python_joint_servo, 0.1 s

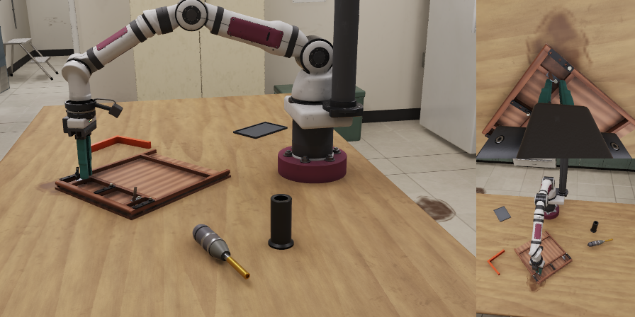R joints 1 64 55 -18 69 -6, 549 -6 796, 3 1 -100, -25 -97 -2, 13. Camera 360 1285 1254, -13 -94 -33, -99 14 -2
arm.servo_j([0.016, 1.125, 0.965, -0.315, 1.198, -0.100])
arm.gripper.move(0.013)

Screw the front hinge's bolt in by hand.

arm.servo_j([0.018, 1.126, 0.962, -0.322, 1.201, -0.492])
